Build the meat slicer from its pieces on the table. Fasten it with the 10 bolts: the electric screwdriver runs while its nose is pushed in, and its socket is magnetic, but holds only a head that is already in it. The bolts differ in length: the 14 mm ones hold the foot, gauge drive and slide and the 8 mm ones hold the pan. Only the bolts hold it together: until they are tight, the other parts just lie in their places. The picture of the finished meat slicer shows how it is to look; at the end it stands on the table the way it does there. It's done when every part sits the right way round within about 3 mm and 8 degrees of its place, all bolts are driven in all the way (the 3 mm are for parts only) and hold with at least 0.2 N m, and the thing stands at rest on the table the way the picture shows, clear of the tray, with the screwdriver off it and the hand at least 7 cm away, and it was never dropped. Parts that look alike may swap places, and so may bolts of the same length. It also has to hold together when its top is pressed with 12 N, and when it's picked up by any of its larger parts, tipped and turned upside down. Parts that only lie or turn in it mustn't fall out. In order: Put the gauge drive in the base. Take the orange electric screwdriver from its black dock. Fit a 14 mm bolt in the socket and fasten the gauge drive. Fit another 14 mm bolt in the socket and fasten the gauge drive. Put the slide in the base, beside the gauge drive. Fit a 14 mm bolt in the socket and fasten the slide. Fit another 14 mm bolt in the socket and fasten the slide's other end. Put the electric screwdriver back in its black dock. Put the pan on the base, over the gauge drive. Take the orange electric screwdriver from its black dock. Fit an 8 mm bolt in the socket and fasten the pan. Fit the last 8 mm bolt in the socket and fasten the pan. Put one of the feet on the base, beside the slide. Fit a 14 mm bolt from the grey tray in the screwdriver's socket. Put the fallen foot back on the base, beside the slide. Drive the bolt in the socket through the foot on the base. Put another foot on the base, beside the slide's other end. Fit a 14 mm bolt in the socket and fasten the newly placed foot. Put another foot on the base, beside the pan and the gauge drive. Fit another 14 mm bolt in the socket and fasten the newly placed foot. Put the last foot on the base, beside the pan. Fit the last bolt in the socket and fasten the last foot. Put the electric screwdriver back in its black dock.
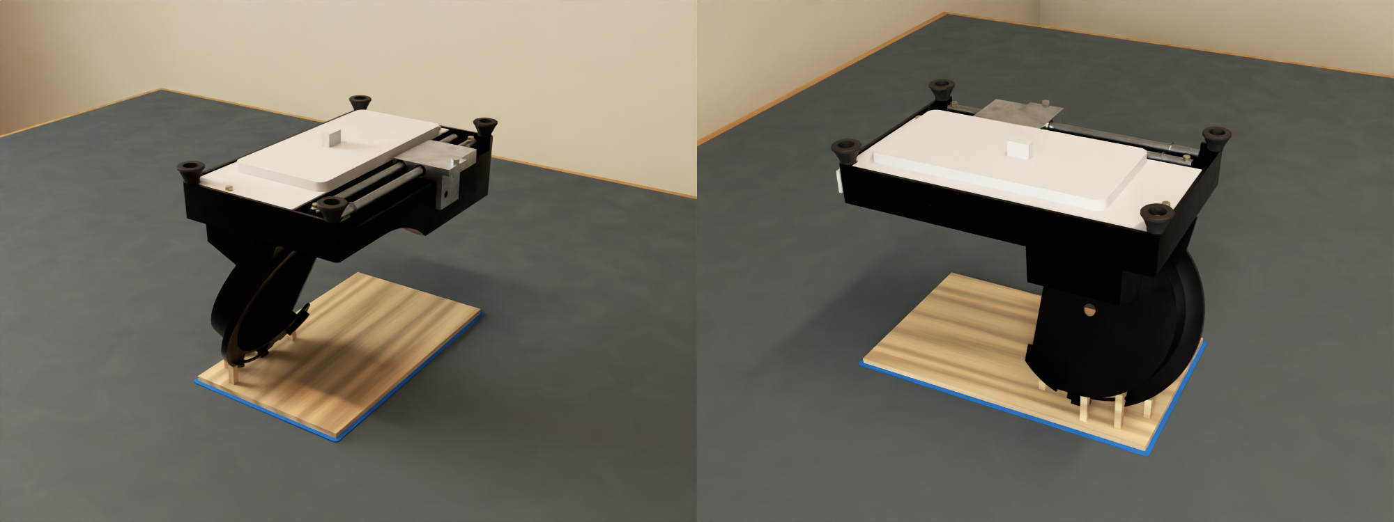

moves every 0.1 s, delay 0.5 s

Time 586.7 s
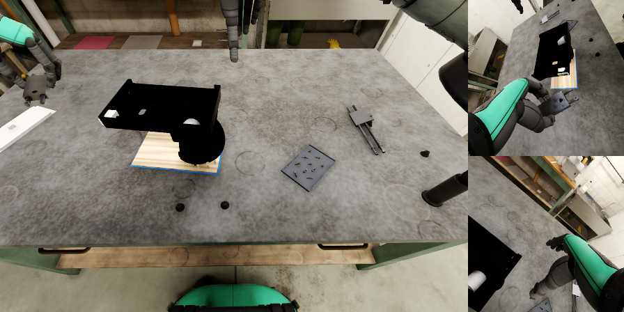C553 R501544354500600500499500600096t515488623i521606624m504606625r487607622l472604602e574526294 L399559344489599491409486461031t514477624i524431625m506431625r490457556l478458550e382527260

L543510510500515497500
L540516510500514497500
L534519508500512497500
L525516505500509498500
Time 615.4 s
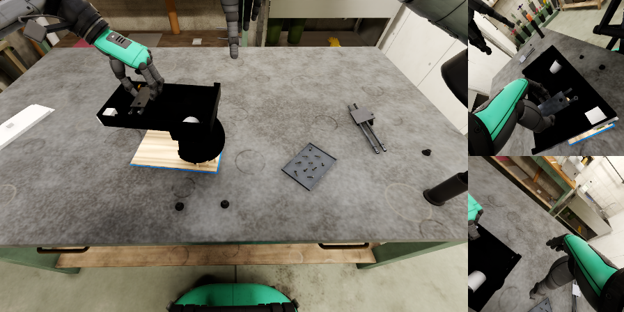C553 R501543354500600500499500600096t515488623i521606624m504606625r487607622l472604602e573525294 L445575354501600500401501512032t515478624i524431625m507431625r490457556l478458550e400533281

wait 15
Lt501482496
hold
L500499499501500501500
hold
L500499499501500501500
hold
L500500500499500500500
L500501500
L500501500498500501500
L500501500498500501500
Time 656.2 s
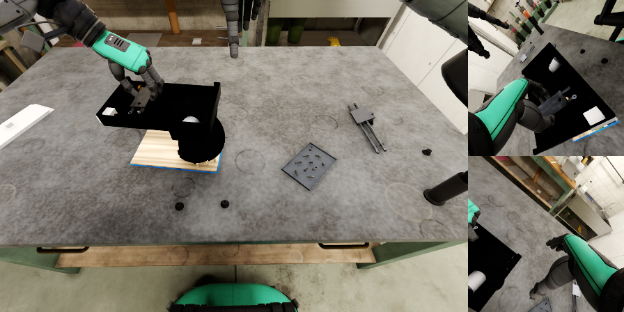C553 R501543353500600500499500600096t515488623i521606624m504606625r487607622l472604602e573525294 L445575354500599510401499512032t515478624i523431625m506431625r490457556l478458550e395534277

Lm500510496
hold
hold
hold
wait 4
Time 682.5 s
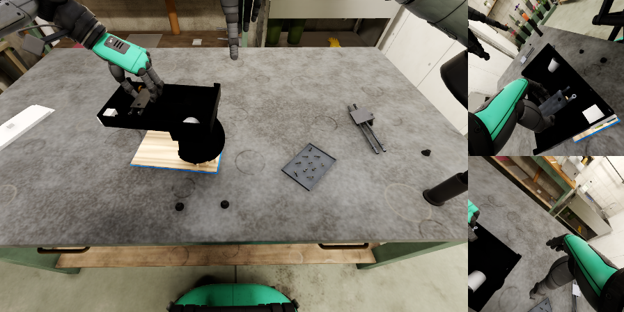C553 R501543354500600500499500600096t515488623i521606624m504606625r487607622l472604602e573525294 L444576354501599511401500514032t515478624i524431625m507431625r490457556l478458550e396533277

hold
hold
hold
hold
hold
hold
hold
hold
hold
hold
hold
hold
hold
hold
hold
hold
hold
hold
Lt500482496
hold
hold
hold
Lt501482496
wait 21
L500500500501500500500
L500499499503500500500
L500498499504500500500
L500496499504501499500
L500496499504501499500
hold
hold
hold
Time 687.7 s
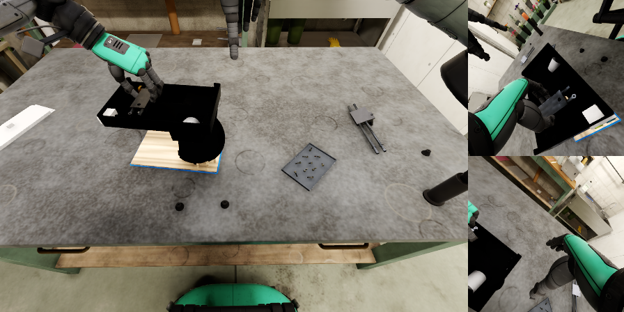C553 R501543354500600500499500600096t515488623i521606624m504606625r487607622l472604602e573525294 L444576354501599514401499514032t515478624i524431625m507431625r490457556l478458550e395533276

hold
hold
hold
hold
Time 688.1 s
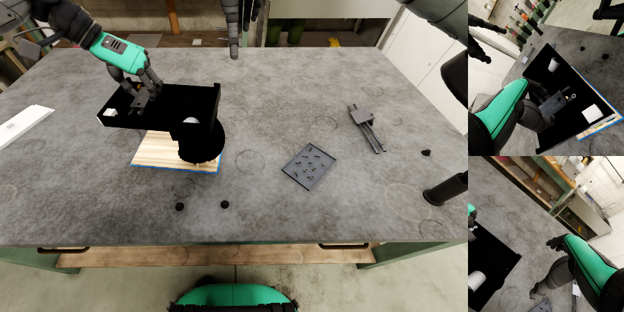C553 R501543354500600500499500600096t515488623i521606624m504606625r487607622l472604602e573525294 L444575354502598517401499514032t515478624i524431625m507431625r490457556l478458550e393534275

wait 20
L500498500498500500500
L500497500496500500500
L500497500
hold
L500498500500500501500
hold
hold
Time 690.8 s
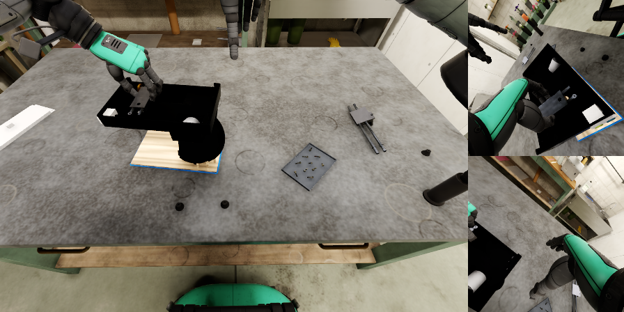C553 R501543354500600500499500600096t515488623i521606624m504606625r487607622l472604602e574525294 L445575354502599515401500514032t515478624i524431625m507431625r490457556l478458550e393534275

hold
hold
hold
hold
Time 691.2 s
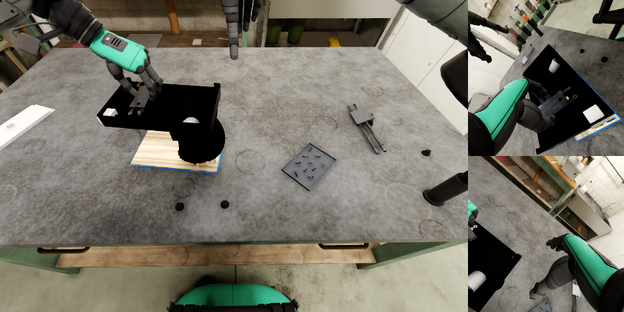C553 R501543354500600500499500600096t515488623i521606624m504606625r487607622l472604602e574525294 L445574354501599514401499514032t515478624i524431625m507431625r490457556l478458550e394533276

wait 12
Lt500482496
hold
hold
hold
hold
hold
L501499500499500500500
L501498501497500500500
L501497501496500500500
Li499508498
hold
hold
hold
hold
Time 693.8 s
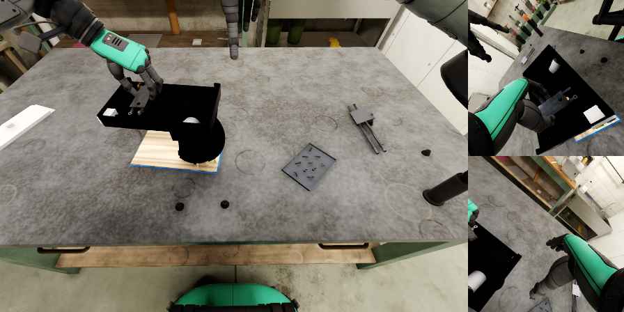C553 R501543354500600500499500600096t515488623i521606624m504606625r487607622l472604602e574525294 L445574354501599512401500514032t515478624i524431625m507431625r490457556l478458550e395533277

hold
hold
hold
hold
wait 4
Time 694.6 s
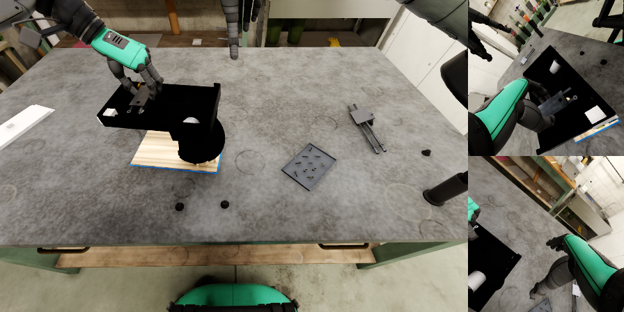C553 R501543354500600500499500600096t515488623i521606624m504606625r487607622l472604602e574525294 L445574354501600510401500514032t514478624i524431625m507431625r490457556l478458550e396533278

hold
Lt502482496
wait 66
Lt502481496
hold
hold
hold
Lt502482495
hold
hold
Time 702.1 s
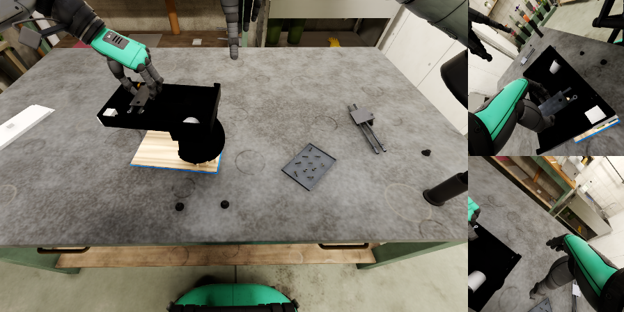C553 R501543354500600500499500600096t515488623i521606624m504606625r487607622l472604602e574525294 L445574354501600510401500514032t515478625i524431625m507431625r490457556l478458550e396533278

hold
hold
Lt501482496
hold
hold
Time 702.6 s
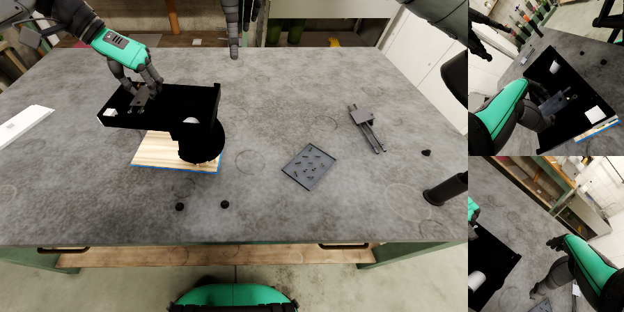C553 R501543354500600500499500600096t515488623i521606624m504606625r487607622l472604602e574525294 L445574354501600510401500514032t516478624i524431625m507431625r490457556l478458550e396533278

hold
hold
hold
Lt500482496
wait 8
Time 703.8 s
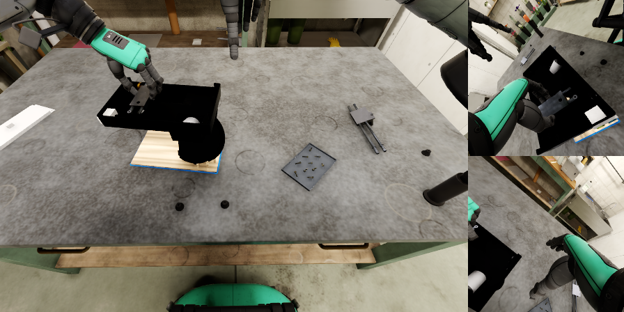C553 R501543354500600500499500600096t515488623i521606624m504606625r487607622l472604602e574525294 L445574354501600510401500514032t515478624i524431625m507431625r490457556l478458550e396533278

hold
hold
hold
hold
hold
hold
hold
hold
hold
hold
hold
hold
hold
Lt502482496
hold
hold
hold
hold
hold
Lt501482496
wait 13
Lt500482496
hold
hold
hold
hold
hold
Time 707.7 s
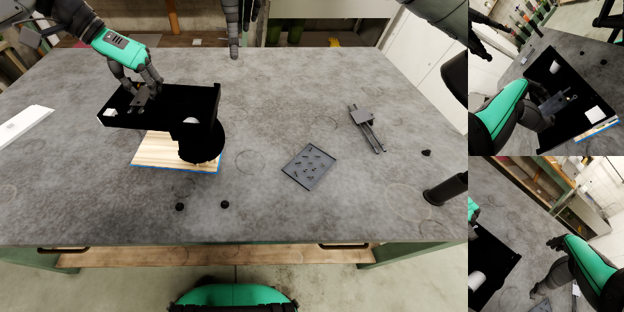C553 R501543354500600500499500600096t515488623i521606624m504606625r487607622l472604602e574525294 L445574354501600510401500514032t515478624i524431625m507431625r490457556l478458550e396533278

hold
hold
Lt502482496
hold
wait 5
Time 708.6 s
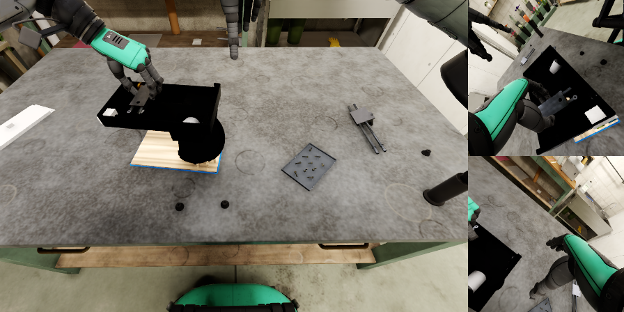C553 R501543354500600500499500600096t515488623i521606624m504606625r487607622l472604602e574525294 L445574354501600510401500514032t515478624i524431625m507431625r490457556l478458550e396533278

hold
hold
hold
hold
hold
hold
hold
hold
hold
hold
hold
hold
hold
hold
hold
hold
hold
hold
hold
hold
hold
hold
hold
hold
hold
hold
hold
hold
hold
hold
hold
hold
hold
hold
hold
hold
hold
hold
hold
hold
hold
hold
hold
hold
hold
hold
hold
hold
hold
hold
hold
hold
hold
hold
hold
hold
hold
hold
hold
hold
hold
hold
hold
hold
hold
hold
hold
hold
hold
hold
hold
hold
hold
hold
Lt501481495
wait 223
Lt502482495
hold
hold
hold
Lt501482496
hold
hold
hold
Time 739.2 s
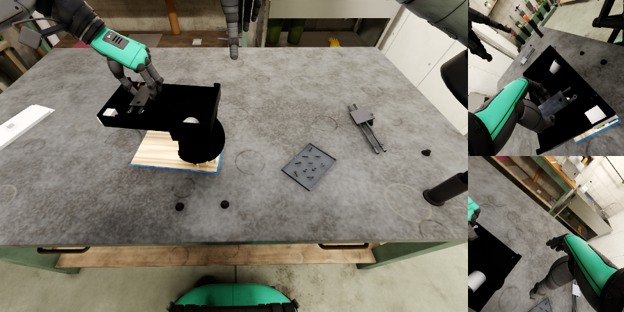C553 R501543354500600500499500600096t515488623i521606624m504606625r487607622l472604602e574525294 L445574354501600510401500514032t515478624i524431625m507431625r490457556l478458550e396533278

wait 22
Lt500482495
hold
hold
Lt501482496m499510496
hold
hold
hold
Lm500509497
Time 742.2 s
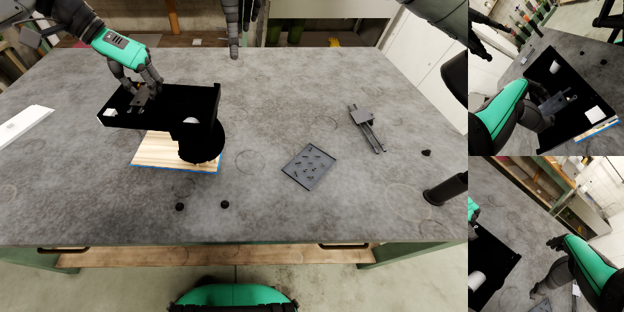C553 R501543354500600500499500600096t515488623i521606624m504606625r487607622l472604602e574525294 L445574354501600510401500514032t515478624i524431625m507431625r490457556l478458550e396533278

hold
hold
hold
hold
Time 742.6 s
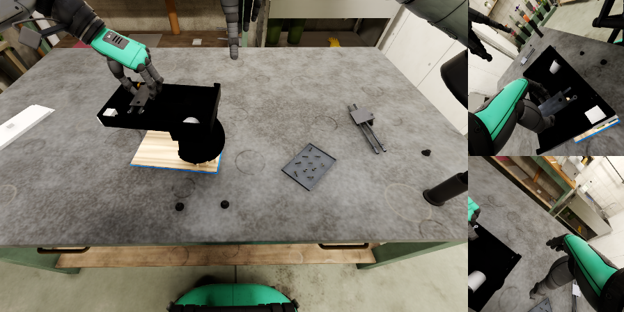C553 R501543354500600500499500600096t515488623i521606624m504606625r487607622l472604602e574525294 L445574354501600510401500514032t515478624i524431625m506431625r490457556l478458550e396533278

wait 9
Lt502481496
hold
hold
hold
hold
hold
hold
hold
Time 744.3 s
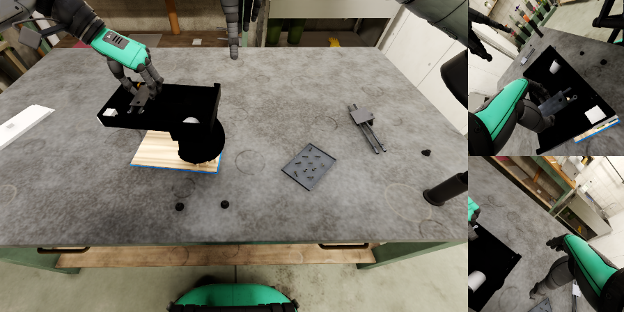C553 R501543354500600500499500600096t515488623i521606624m504606625r487607622l472604602e574525294 L445574354501600510401500514032t515478624i524431625m506431625r490457556l478458550e396533278

hold
hold
hold
hold
hold
hold
hold
hold
hold
hold
hold
hold
hold
hold
hold
hold
hold
hold
Lt501482495
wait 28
Lt500482496
hold
hold
hold
hold
Lt501481496
